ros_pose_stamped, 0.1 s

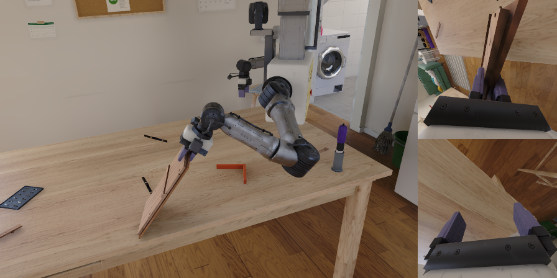R 330 -402 122, 0 0 -100, 0 -100 0, 94. L 249 704 251, 53 20 -82, -77 -28 -57, 15. Base. Camera -165 1550 763, 32 -84 -43, -94 -34 -4
right_pose: {position: {x: 0.3303, y: -0.4020, z: 0.1223}, orientation: {x: -1.000, y: -0.001, z: 0.001, w: 0.001}}
right_gripper: {position: 0.0940}
left_pose: {position: {x: 0.2489, y: 0.7044, z: 0.2508}, orientation: {x: -0.784, y: 0.545, z: -0.167, w: 0.246}}
left_gripper: {position: 0.0155}
base: {forward: 0.0000, left: 0.0000, turn_left: 0.000}

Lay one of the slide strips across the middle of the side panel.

right_pose: {position: {x: 0.3303, y: -0.4016, z: 0.1219}, orientation: {x: -1.000, y: -0.001, z: 0.000, w: 0.002}}
left_pose: {position: {x: 0.2251, y: 0.7009, z: 0.2529}, orientation: {x: -0.778, y: 0.557, z: -0.166, w: 0.240}}
left_gripper: {position: 0.0004}
